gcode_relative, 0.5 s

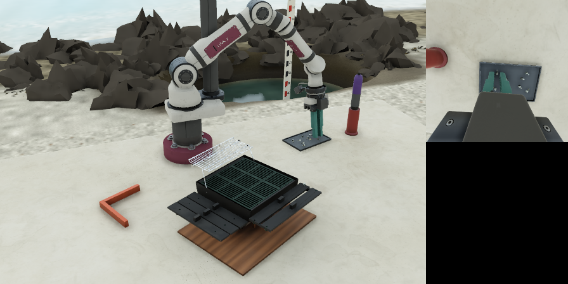R 71 458 27, 16 4 -99, 25 -97 0, 12. Camera 1349 -300 773, -85 24 -47, 29 96 -3

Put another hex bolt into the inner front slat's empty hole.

G91 G1 X0.4 Y1.0 Z-9.4 A0.0 B0.0 C-0.5 S12.0
